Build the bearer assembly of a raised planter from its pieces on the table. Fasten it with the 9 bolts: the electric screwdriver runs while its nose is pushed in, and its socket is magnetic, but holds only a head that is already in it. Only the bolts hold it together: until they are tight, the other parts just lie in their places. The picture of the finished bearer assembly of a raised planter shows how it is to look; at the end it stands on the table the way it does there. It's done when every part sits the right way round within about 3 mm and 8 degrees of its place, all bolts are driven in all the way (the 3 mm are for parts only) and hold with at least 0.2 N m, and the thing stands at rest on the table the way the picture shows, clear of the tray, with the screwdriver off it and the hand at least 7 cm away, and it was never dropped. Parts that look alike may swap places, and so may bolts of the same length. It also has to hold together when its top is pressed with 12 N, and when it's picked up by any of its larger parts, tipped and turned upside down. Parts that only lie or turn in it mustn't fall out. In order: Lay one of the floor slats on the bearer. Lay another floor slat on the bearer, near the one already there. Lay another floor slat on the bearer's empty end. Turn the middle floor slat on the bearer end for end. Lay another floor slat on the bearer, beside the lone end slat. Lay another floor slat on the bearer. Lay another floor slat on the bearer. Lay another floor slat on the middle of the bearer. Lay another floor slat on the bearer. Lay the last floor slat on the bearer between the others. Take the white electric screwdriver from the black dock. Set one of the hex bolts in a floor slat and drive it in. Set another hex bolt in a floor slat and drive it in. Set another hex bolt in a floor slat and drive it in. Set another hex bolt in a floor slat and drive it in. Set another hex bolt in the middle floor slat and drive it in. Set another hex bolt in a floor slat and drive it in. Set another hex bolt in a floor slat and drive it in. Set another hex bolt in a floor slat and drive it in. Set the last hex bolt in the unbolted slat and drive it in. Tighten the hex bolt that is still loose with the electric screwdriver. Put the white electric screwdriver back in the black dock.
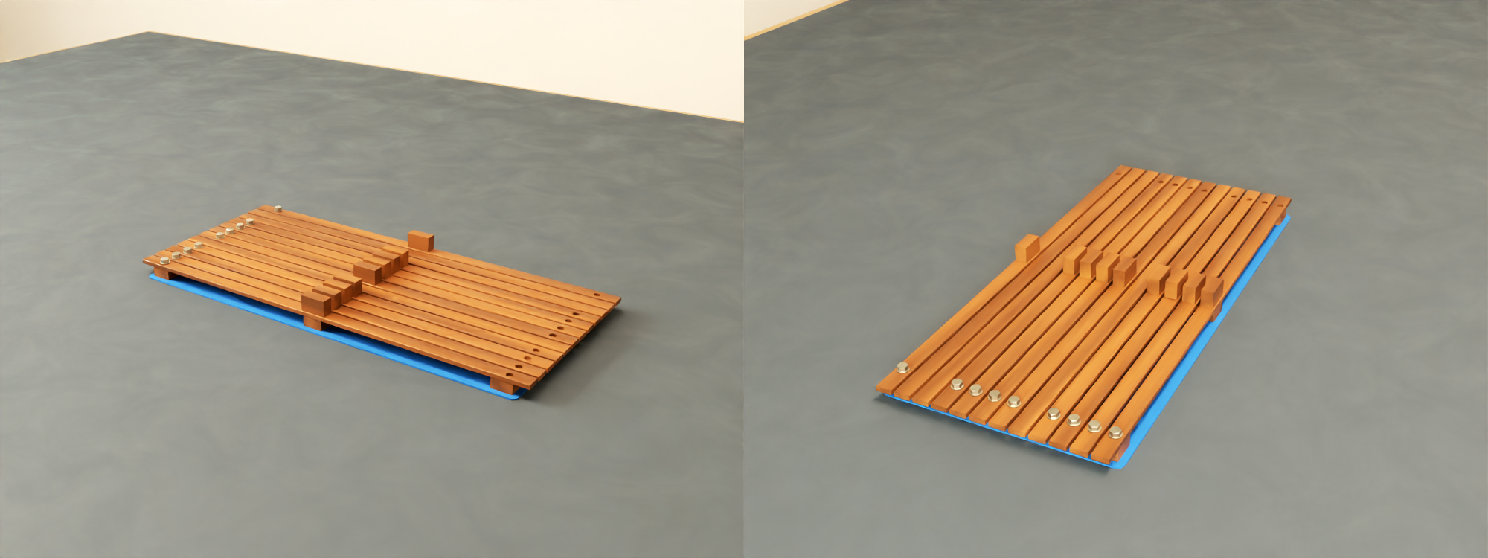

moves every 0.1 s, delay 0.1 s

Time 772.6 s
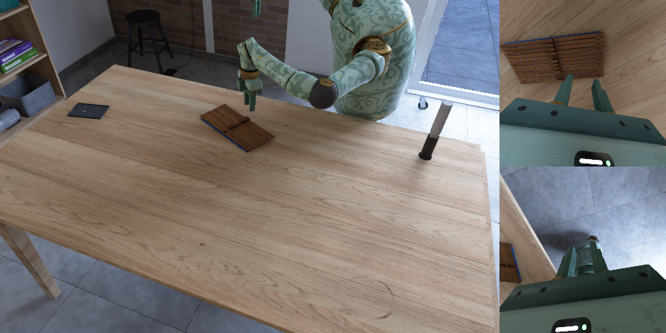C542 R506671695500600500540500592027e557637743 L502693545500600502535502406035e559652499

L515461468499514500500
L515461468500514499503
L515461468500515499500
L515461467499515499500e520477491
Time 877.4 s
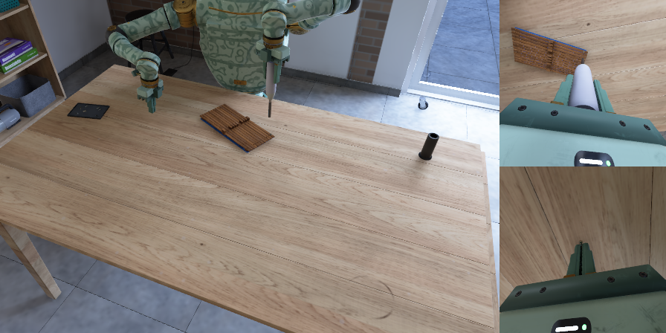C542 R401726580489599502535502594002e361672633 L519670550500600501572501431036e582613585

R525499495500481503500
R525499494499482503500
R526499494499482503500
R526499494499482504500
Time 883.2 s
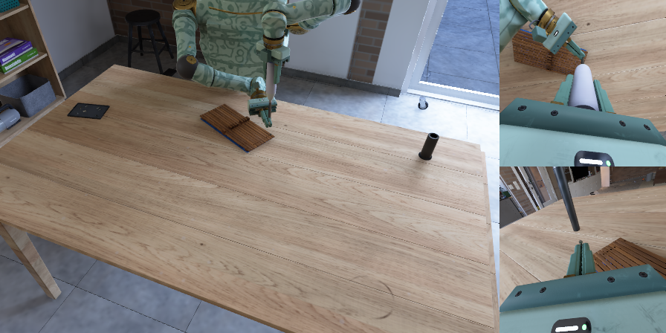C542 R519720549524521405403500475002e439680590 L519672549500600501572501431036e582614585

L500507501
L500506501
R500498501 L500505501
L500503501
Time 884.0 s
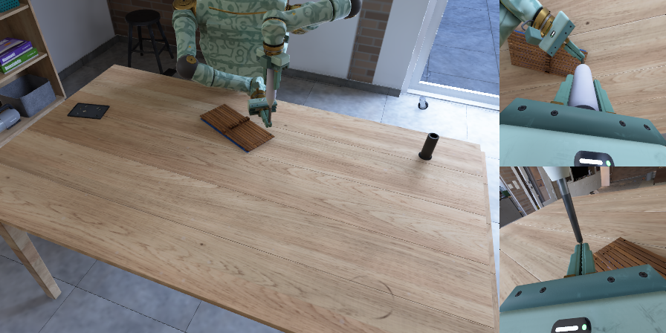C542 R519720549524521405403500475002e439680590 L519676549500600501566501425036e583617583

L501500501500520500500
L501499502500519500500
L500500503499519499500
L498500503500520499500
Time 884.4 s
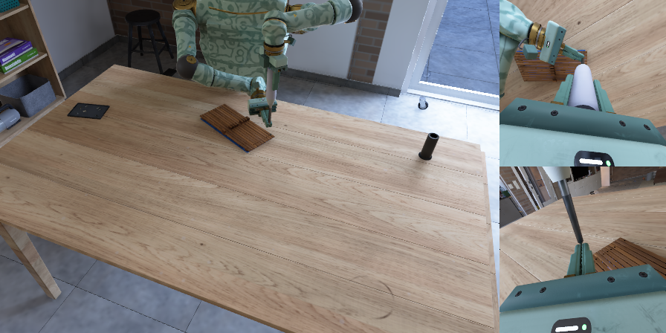C542 R519719549524521405403500475001e439680590 L520676549499600501542501409036e584621582

R500499501499500500500 L498499501500520500500
L499499500500519500500
L500499499500519500500
L500499499500520500500
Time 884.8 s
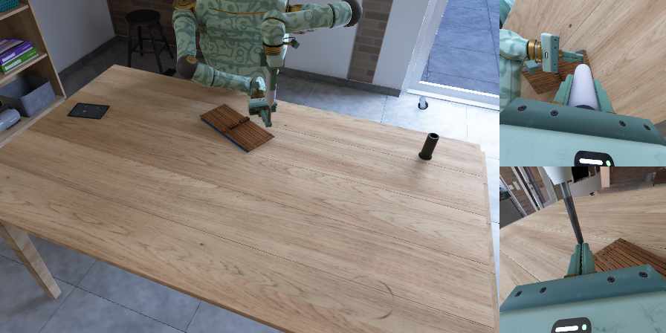C542 R519719549524520405403499475002e440680590 L519676549500600501514501401036e584623580

R500499501 L501498500500520501500
L502499501499519501500
L501499502499519500500
L500498502499520499500
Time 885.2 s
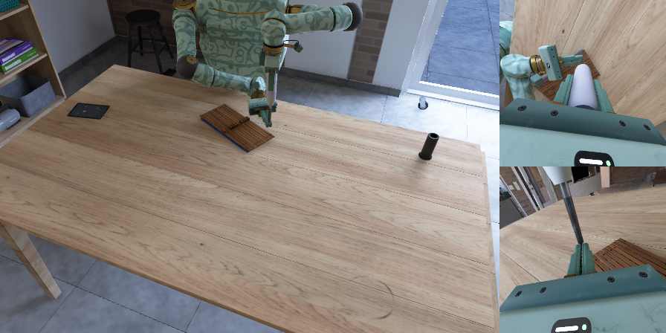C542 R519719549524520405403499475001e440680590 L520676549500600501484501401036e585627579

L499498502500520500500
L499498501500519500500
L499499500500519500500
L499499500500519500500
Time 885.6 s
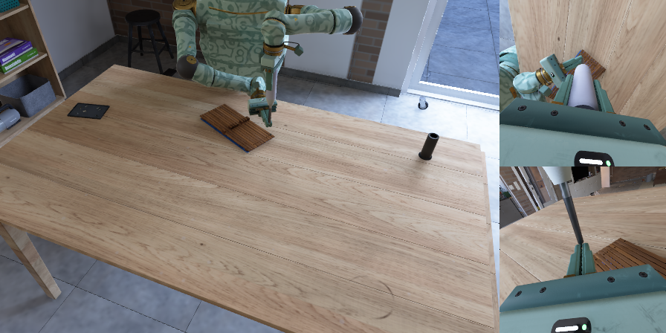C542 R519719549524520405403499475002e440680590 L520676549500600501456501410036e585629578

L500498501500518500500
L500498501500511500500
hold
hold
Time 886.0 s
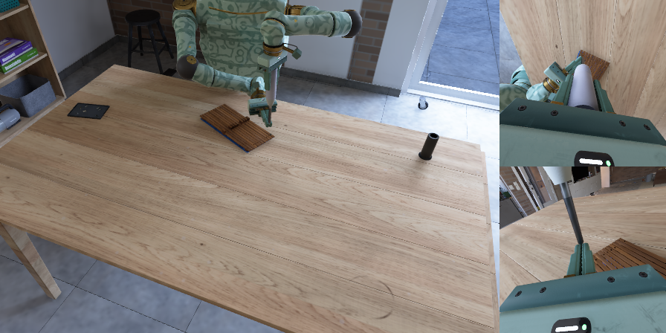C542 R519719549524520405403499475002e440680590 L519676549500600501439501421036e585631578

hold
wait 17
R500500500500500500514
R500500500500500500508
hold
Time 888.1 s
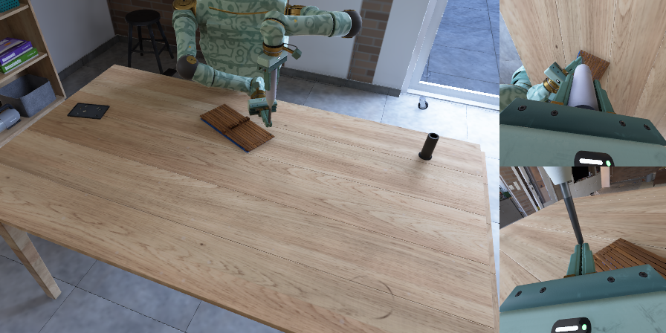C542 R519720549524520405403500475009e440680590 L519676549501600501439501421036e585631578

hold
R499499505
R497499511
R494501514503500501500
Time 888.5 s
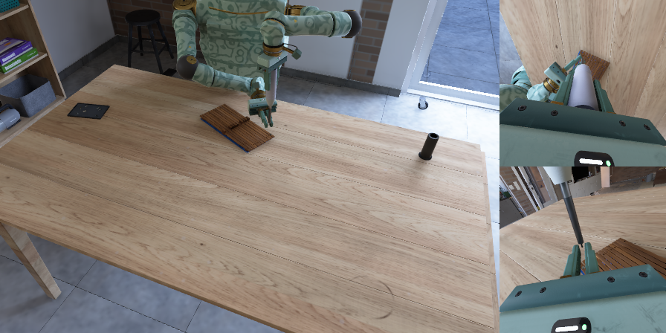C542 R519719551524520405403499475010e439681591 L519676549500600501439501421036e585631578

R491504513509500502500 L500498501
R490507510513500503500
R489508506516500504500
R489509505517500504500 L500501501
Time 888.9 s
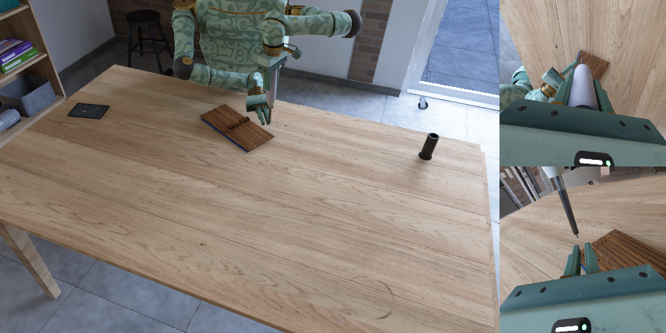C542 R515722555523534409403500475010e434680590 L519676549500600501439501421036e585631578

R489509504517500504500 L500505501
R490508505516500504500 L500510501
R491508505516500504500e492487497 L500512500
R493509504512500503500 L500514501
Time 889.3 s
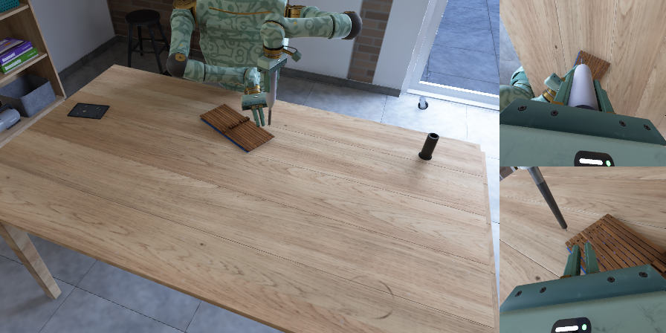C542 R511726556521557420403500475010e429676589 L519680549501600501439501421036e585634577

R496509502506500501500 L500514501
R498508501 L500513501
L500510500
L500506501
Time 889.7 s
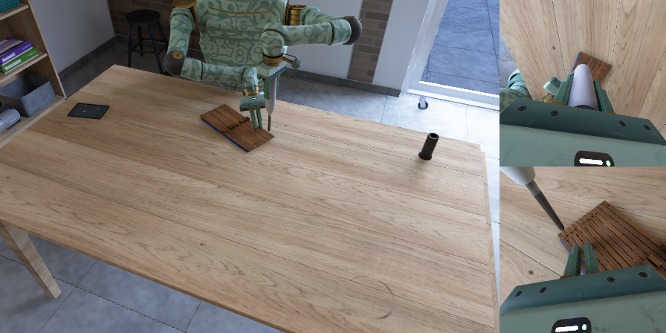C542 R509730557520564425403500475010e428675589 L519686549501600501439501421036e586637576

L500502502
L500499501
hold
hold
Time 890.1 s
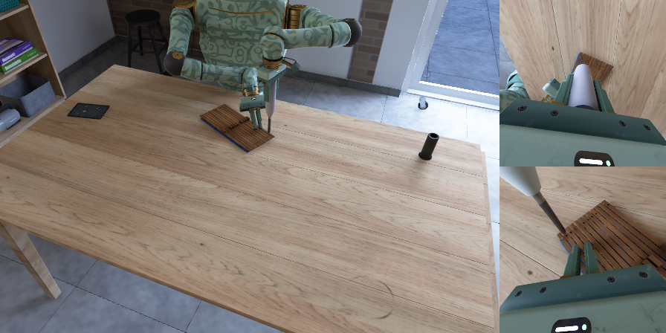C542 R509730557520564425403500475010e428675589 L520688549501600501439501421036e586638576

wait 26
L500499501
L500501501
L500502501
L500501501
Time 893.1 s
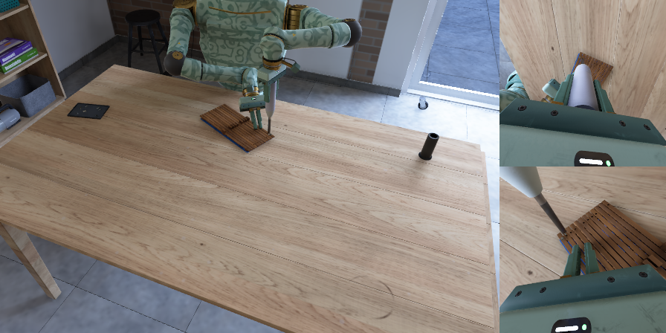C542 R509730557520564425403500475010e428675589 L519689549501600501439501421036e586639576

L500500501
L500500501
L500500501
L500500501
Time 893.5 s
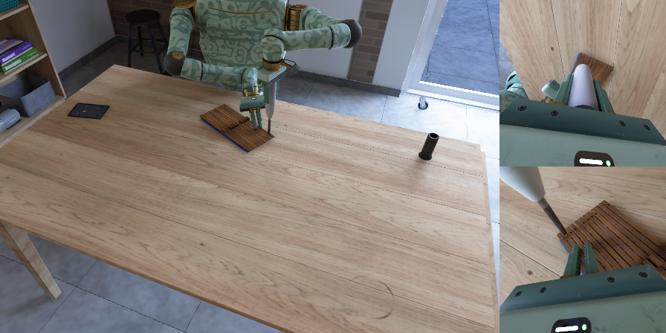C542 R509730557520564425403500475010e428675589 L519690549501600501439501421036e586639576

L500500501
L500500500
L500500500
L500500501
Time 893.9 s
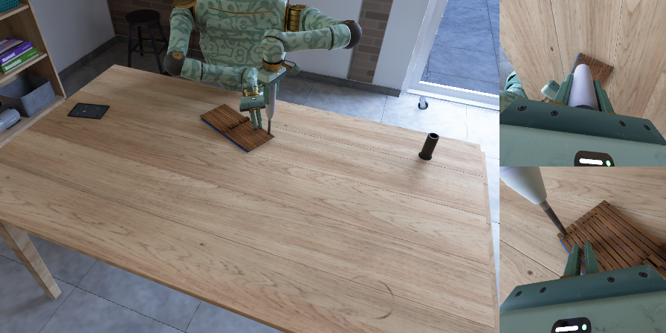C542 R509730557520564425403500475010e428675589 L520691548501600501439501421036e586640576

L500500501
L500498501
hold
hold
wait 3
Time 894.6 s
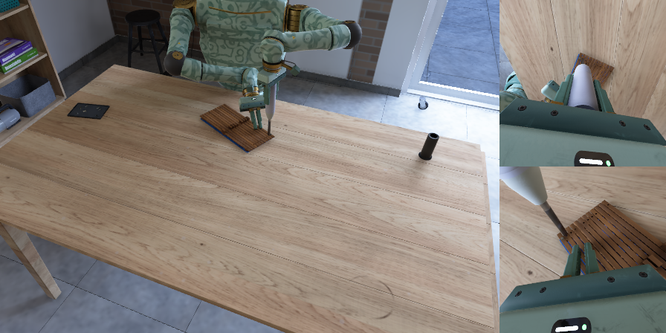C542 R509729557520564425403500475010e428675589 L520691549501600501439501421036e586640576

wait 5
L500499501
L500500501
hold
L500501500
hold
L500501501
hold
L500501501
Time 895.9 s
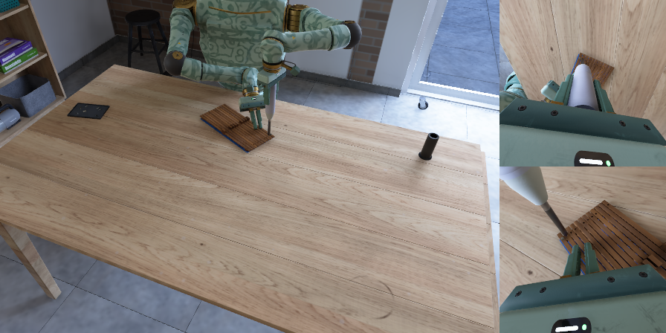C542 R509730557520564425403500475010e428675589 L519691549501600501439501421036e586640576

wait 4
L500502501
hold
hold
hold
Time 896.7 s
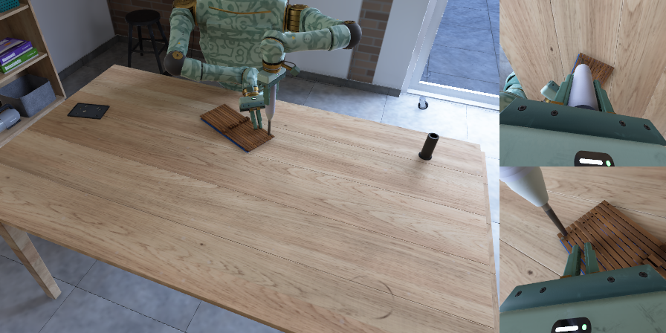C542 R509730557520564425403500475010e428675589 L520691549501600501439501421036e586640576

hold
hold
hold
L500502500
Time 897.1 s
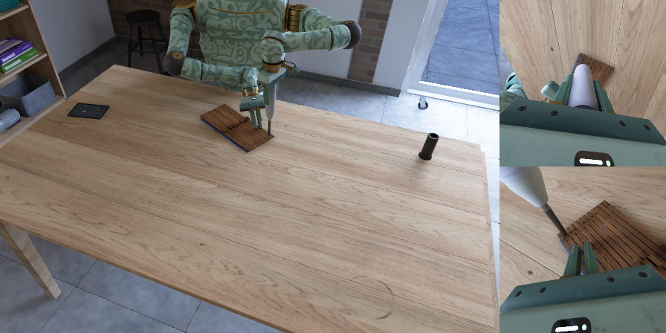C542 R509730557520564425403500475010e428675589 L520691549501600501439501421036e586640576

hold
hold
hold
L499502500
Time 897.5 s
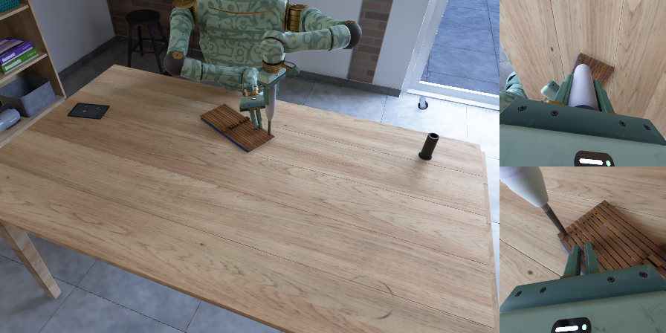C542 R509730557520564425403500475010e428675589 L520691549501600501439501421036e586640576

hold
hold
L500502500499500501500
hold
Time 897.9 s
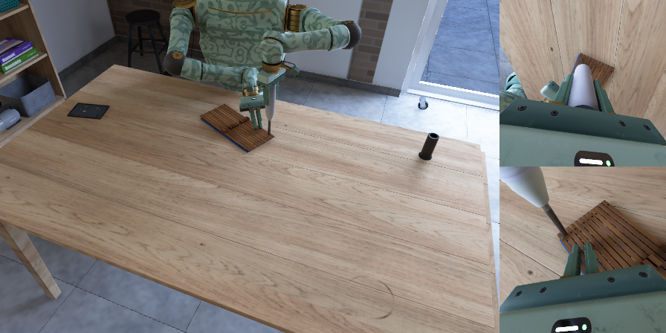C542 R509729557520564425403500475010e428675589 L519692549501600501439501421036e586640576

hold
L500503500
hold
hold
